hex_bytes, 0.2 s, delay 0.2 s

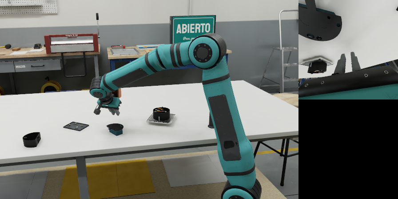R -191 533 1386, 23 80 56, -93 0 38, 17. Camera 607, -1 32 95, 100 2 0

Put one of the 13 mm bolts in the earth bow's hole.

91A99D79886C952901D86
